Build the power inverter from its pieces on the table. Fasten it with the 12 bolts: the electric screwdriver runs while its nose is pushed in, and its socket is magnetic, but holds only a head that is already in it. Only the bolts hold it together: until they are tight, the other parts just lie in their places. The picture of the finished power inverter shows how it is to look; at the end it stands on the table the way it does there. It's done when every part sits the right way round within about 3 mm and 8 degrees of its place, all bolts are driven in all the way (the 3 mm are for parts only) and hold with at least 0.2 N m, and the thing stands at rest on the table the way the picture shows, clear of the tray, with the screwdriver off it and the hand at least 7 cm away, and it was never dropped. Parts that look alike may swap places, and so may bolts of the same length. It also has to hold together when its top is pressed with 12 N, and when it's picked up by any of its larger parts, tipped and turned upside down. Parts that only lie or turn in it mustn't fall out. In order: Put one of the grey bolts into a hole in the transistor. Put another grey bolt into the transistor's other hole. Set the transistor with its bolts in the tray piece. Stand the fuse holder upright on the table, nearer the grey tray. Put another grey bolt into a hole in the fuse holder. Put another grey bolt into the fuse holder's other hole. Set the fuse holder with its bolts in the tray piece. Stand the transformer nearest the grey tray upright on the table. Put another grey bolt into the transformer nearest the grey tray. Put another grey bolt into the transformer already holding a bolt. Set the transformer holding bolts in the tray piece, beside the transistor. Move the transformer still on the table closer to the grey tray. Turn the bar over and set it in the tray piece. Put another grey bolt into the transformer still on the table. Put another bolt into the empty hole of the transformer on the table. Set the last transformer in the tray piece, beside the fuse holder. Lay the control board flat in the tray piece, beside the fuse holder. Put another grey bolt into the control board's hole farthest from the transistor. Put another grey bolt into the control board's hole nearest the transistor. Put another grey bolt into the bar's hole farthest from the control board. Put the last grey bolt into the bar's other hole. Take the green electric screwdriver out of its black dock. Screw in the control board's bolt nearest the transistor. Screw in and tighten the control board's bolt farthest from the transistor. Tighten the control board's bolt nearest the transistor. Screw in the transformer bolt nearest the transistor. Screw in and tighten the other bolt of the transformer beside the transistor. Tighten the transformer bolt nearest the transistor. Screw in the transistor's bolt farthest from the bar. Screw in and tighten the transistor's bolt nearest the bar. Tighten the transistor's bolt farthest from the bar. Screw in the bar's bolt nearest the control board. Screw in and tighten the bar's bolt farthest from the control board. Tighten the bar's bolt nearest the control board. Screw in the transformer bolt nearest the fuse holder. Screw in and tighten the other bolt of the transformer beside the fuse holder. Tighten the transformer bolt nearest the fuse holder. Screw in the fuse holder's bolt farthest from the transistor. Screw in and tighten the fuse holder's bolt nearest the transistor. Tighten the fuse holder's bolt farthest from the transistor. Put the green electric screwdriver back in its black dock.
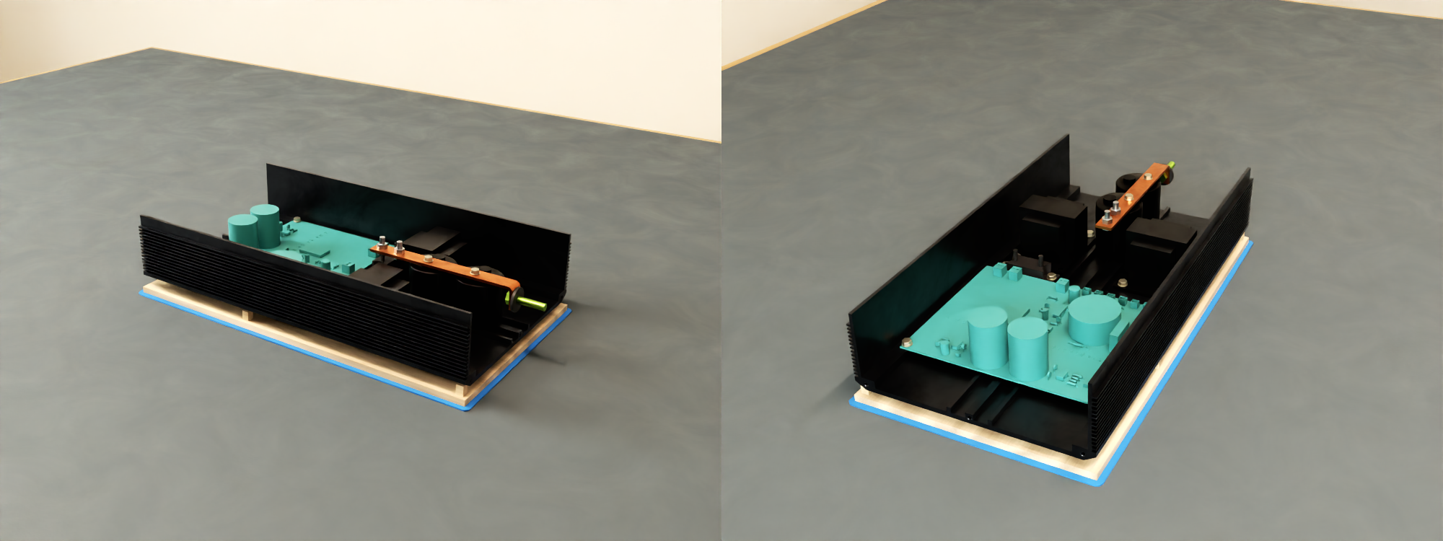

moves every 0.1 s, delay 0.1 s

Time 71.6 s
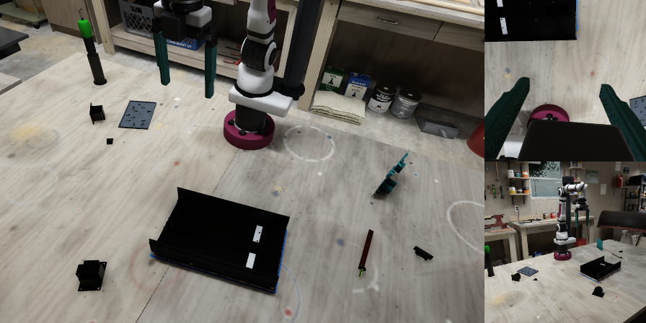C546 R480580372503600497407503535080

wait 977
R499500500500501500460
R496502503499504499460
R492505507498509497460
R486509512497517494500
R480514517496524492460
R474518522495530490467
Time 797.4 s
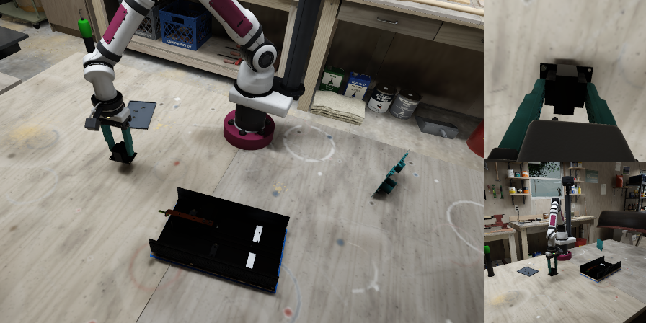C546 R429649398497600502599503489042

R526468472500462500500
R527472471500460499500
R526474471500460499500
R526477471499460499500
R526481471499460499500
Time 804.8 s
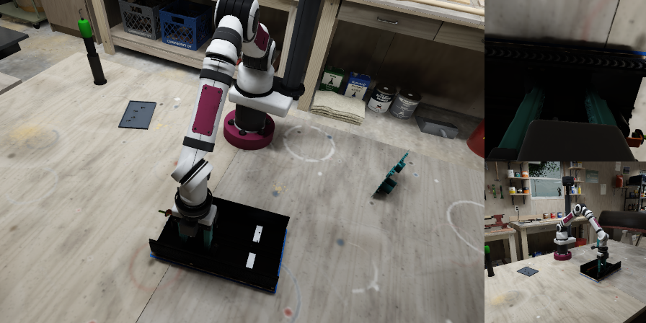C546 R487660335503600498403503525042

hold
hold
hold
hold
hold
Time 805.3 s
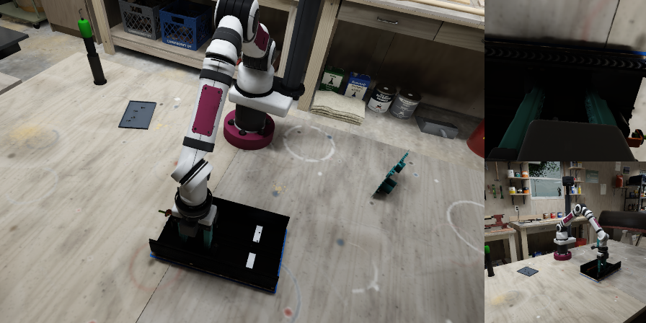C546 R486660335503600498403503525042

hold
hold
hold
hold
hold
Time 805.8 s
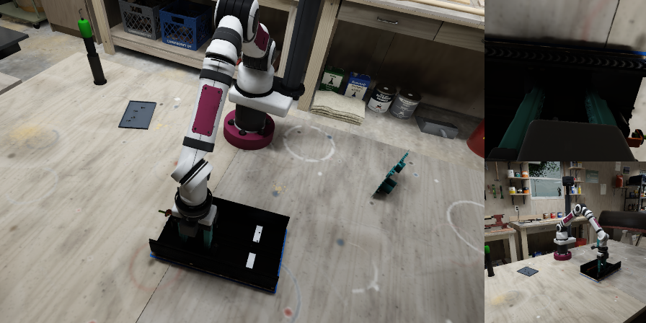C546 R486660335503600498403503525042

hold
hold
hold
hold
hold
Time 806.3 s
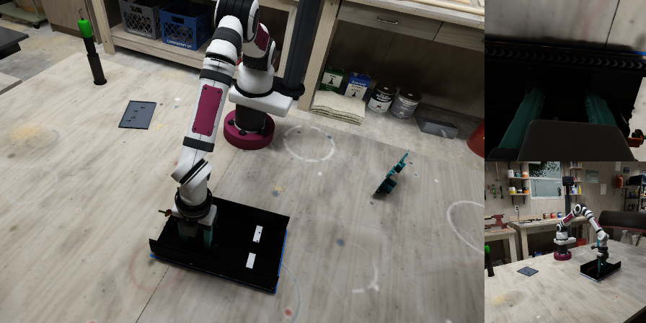C546 R486660335503600498403503525042

hold
hold
hold
hold
hold
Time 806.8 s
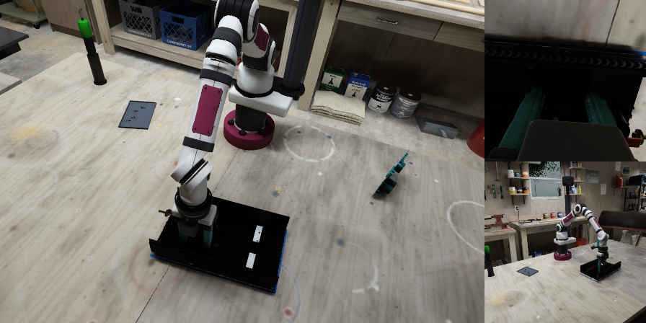C546 R486660335503600498403503525042

hold
hold
hold
hold
hold
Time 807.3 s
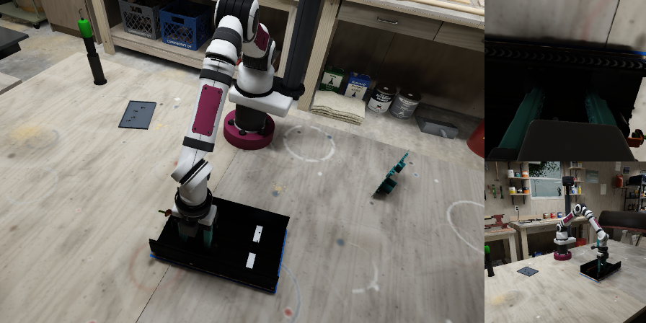C546 R486660335503600498403503525042

hold
hold
hold
hold
hold
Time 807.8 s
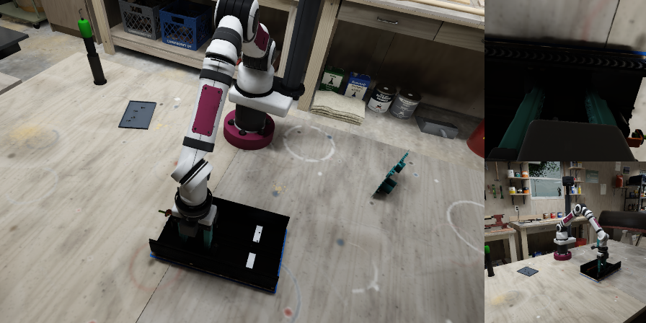C546 R486660335503600498403503525042

hold
hold
hold
hold
R500501500500500500514
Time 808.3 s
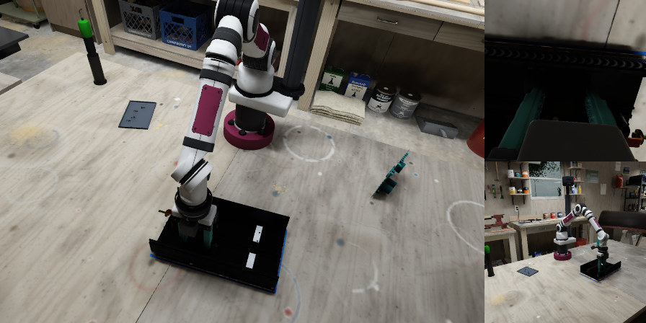C546 R486660335503600498403503525042

R500501500500500500506
hold
hold
hold
hold
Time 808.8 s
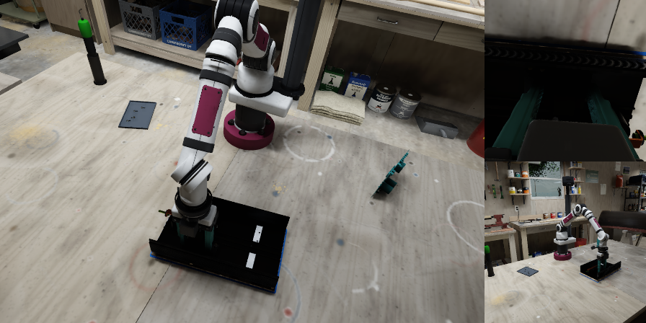C546 R486660335503600498403503525048

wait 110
R500499500
R500495500
R500490500
R500483500
R502477501500499500480
R508473504500496500500
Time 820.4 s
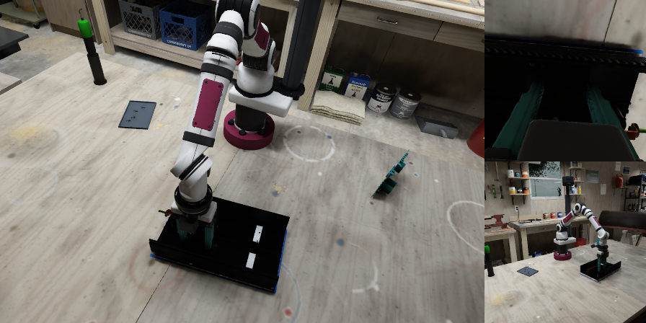C546 R487655335503600498403503525048

R517474508501490500500
R527476512501484500500
R536478516501478499500
R543482519501474499500
R547485521501472499500
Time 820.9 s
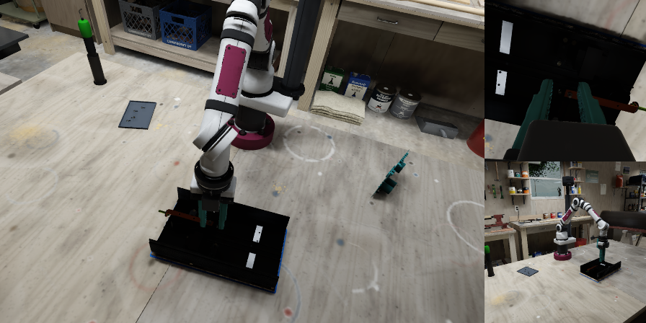C546 R500641341503600499400503498028

R549487522501471499500
R550488523502471499500
R550489522502471499500
R549491522502470499500
R550492522502470499500
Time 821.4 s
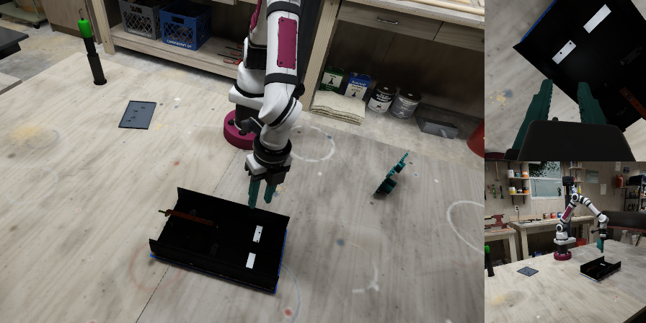C546 R526635352503600501415503448028

R551492522502470498500
R551493522502470498500
R551495523501470498500
R551496523501470498500
R551497523502470498500
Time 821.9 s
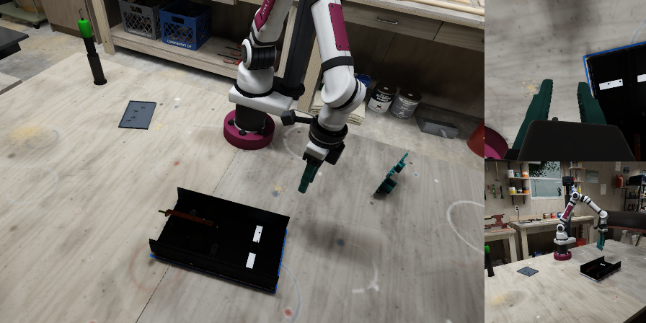C546 R552631364501600504454504411028

R552498522502470499500
R552499522502470499500
R551501523502470498500
R551502523502470498500
R551503522501470498500
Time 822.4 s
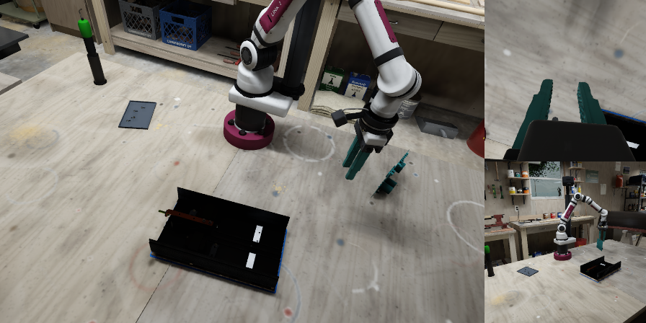C546 R579630376498600507507507401028

R550504521502470498500
R550505521502471498500
R549507522502472498500
R545508521501474498500
R538508517501478498500
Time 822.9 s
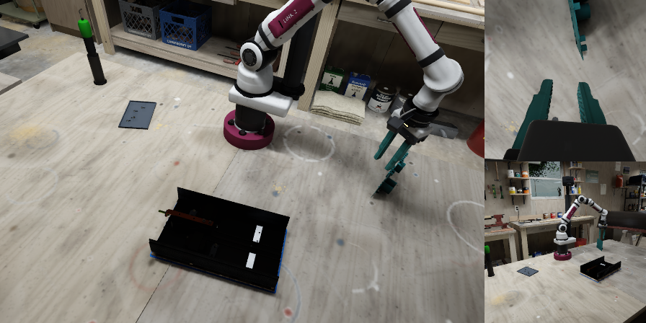C546 R604633387495600507557509418028

R527506511501484499500
R517504507501490499500
hold
R503501501
R501501500500500499500
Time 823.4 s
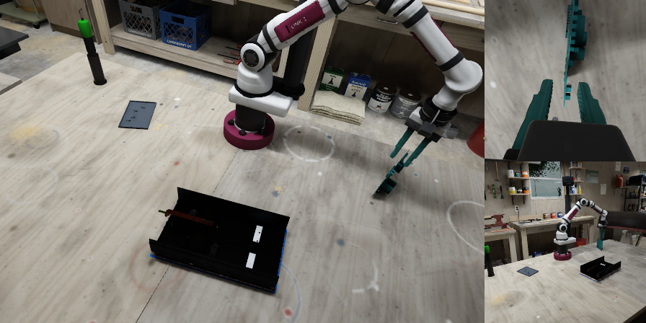C546 R614635391494600507572509432028

hold
hold
hold
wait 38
R500501500500500500495
R500503500
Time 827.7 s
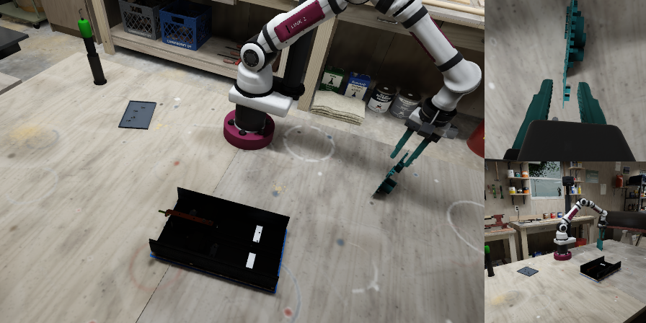C546 R615635391495600507573509432027

R500507500500499501500
R500511500
R500513500500499501500
R500514501
R500514501
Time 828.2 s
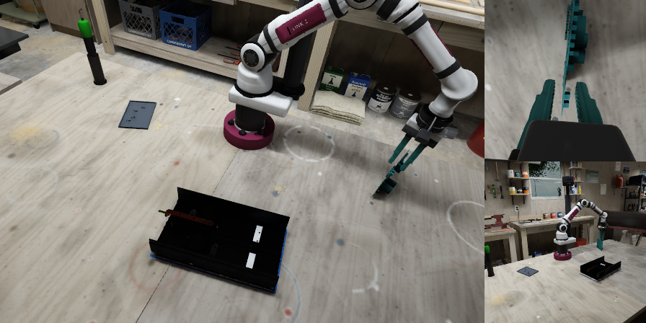C546 R615641391493600507573510433023

R500513501
R500510501
R500507500
R500504500
R500502500
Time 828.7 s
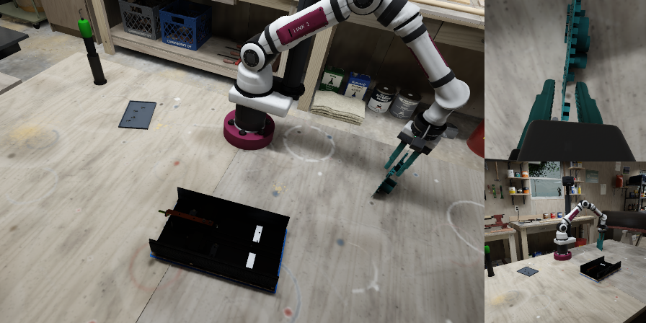C546 R615646391493600507573510433023

hold
hold
R500500500500500500477
hold
hold
hold
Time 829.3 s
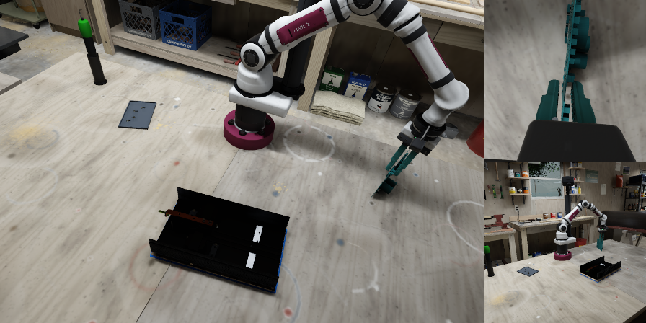C546 R615646391493600507573510433000

hold
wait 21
R500499500
R500496500
R499492499500501500500
R497488497500505500500
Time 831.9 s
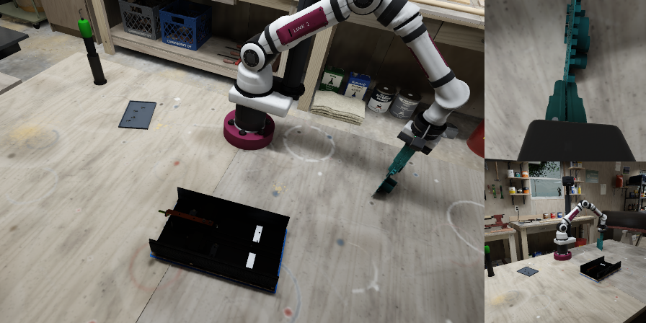C546 R614644391494600507573510432000

R494487495500511500500
R489488491499519500500
R484491486499527500500
R481494482499533500500
R479497481499536500500
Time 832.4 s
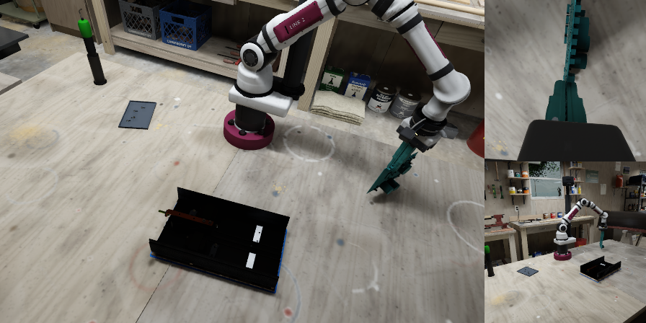C546 R608639386497600508541508409000

R479498481500537500500
R479499481500538500500
R478501480500538500500
R478502481500538500500
R478504481500538500500
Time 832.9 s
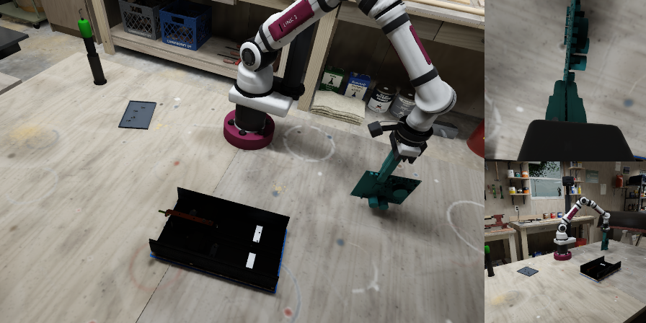C546 R597639375504600508473509404000

R478505481500537500500
R480505483500534500500
R483504486500528500500
R489503490500520500500
R493502494500512501500
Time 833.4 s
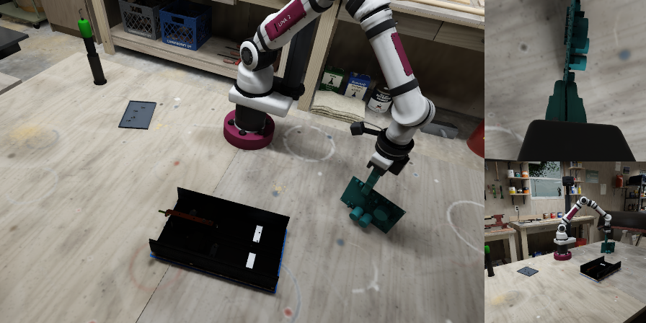C546 R588641367508600505426510434000

R496501497500505501500
hold
hold
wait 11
R500501500
R500502500
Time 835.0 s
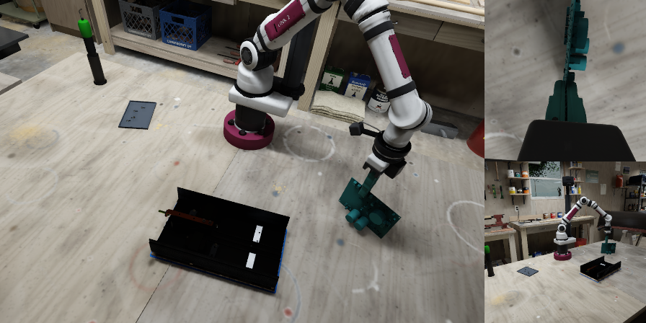C546 R587642366508600505423509437000

R500504500
R500507500
R500508500
R500506501
R501504501
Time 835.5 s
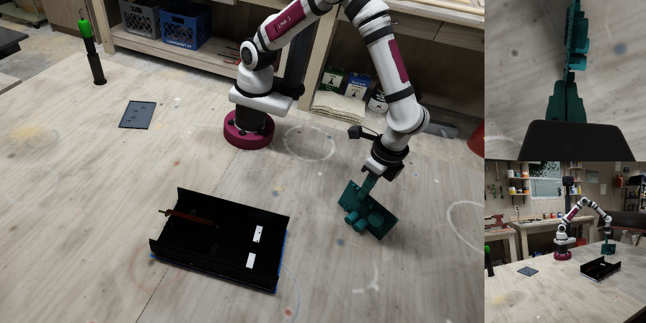C546 R587645366508600505423509437000

R501504500
R501504499500500500522
hold
hold
hold
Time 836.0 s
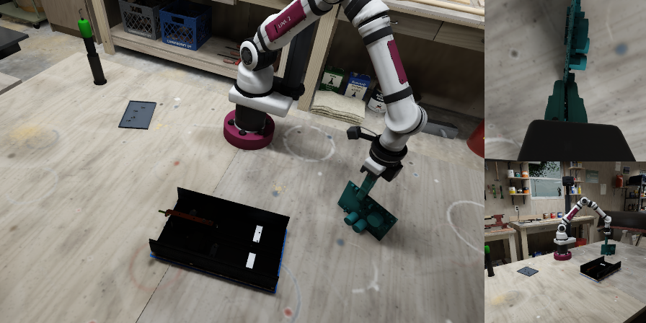C546 R587646366508600504423509437016

hold
hold
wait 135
R500498500
R499495500
R499490499500501500500
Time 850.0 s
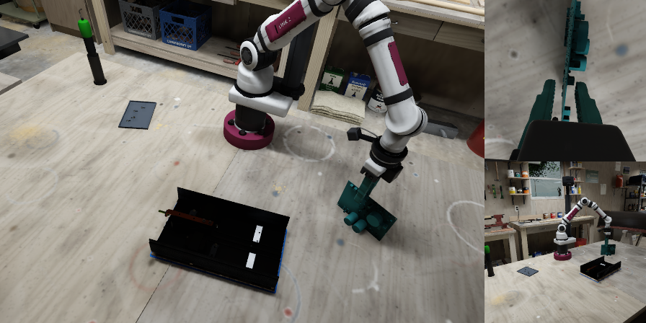C546 R587645366508600505423509437022

R499485499501502499500
R499482498504506497539
R499482497507513495500
R498485495512520494500
R498490494516526493500
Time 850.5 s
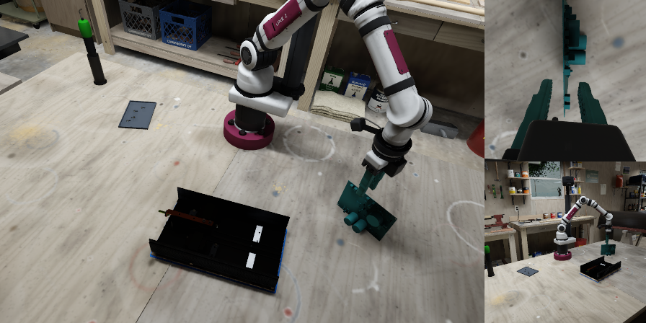C546 R586636364516598512414520454043

R498493493519529492500
R498494492521531492500
R498495492523531493500
R498497492525529495500
R497498492526528496500
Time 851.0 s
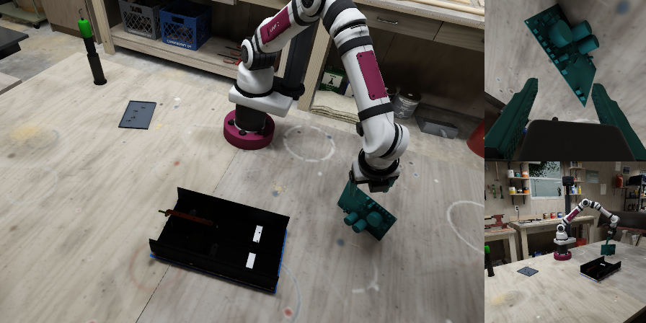C546 R585633360541585534409537517061

R498498492527527497500
R498499491529525498500
R498501491530523499500
R498506492528521499500
R499514494524517500500
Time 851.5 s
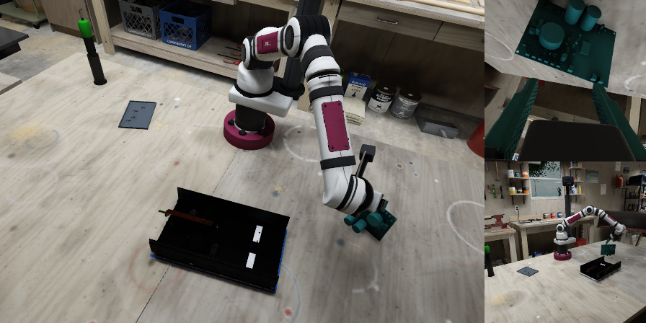C546 R583634355563560549430516570061

R499525496518512500500
R499537497511507500500
R499544498505503500500
R500545500
R500539501
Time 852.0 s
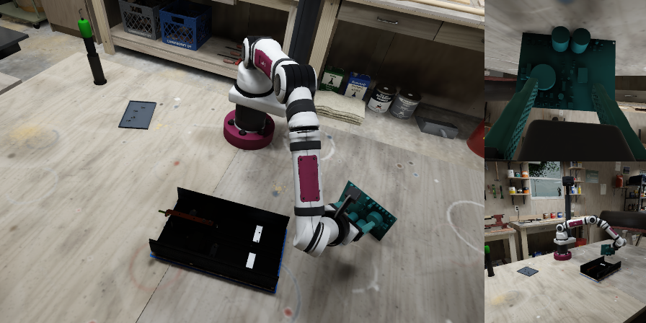C546 R583653353569550553439501579061

R500528500
R500516499
R500507499
hold
hold
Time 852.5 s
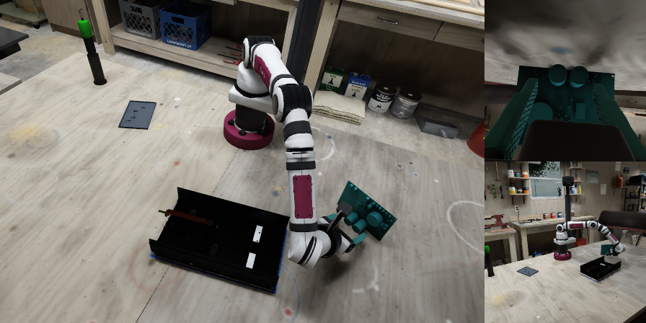C546 R583661353569550552439502579061

hold
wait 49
R500500501
R501501502
R502502504
R504504506500501500500
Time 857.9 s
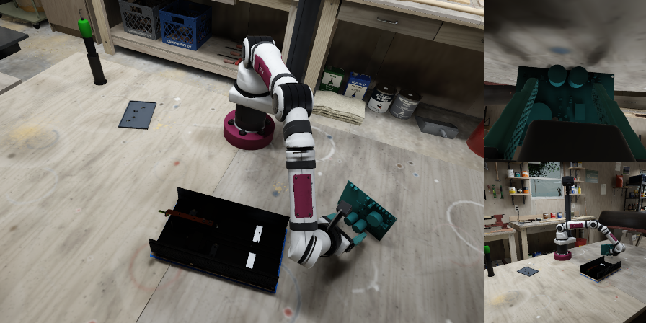C546 R583661354569551552439502579061

R505505507
R507506507
R508507508
R509507507
R508505506
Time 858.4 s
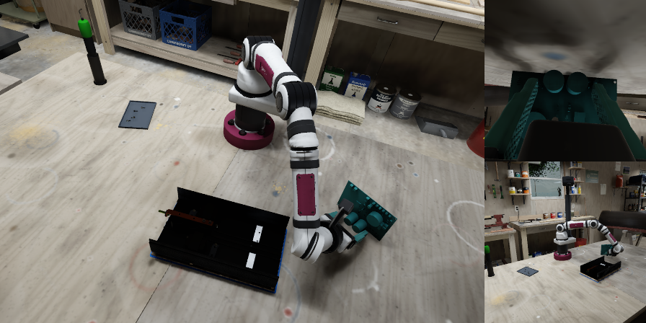C546 R586664357570550551440502580061

R505503504
R503502503
hold
hold
hold
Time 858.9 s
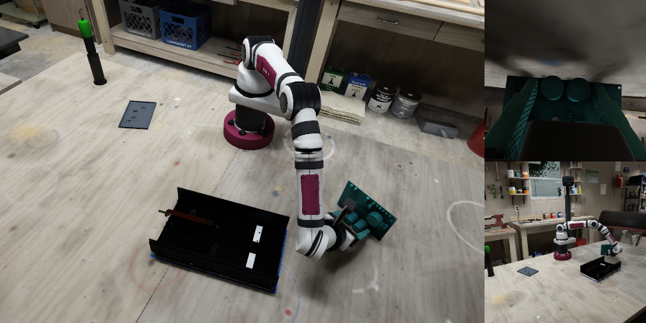C546 R589666359570551551440502580061

R500500500500500500482
hold
hold
hold
hold
hold
R500500500500500500490
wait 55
R500497500
R500494499
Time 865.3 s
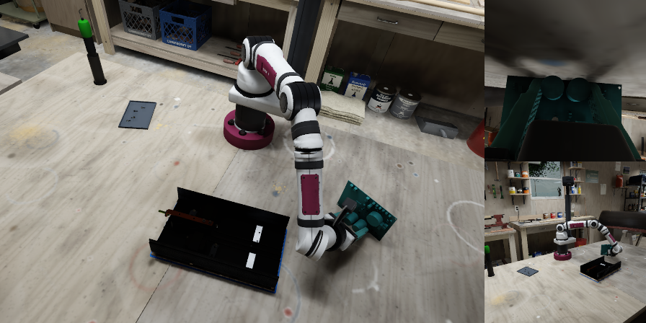C546 R589665359570551551440502580050

R497486498497499498500
R493478497493498496500
R487469495486495493500
R481464493480492490500
R475462490473490488500
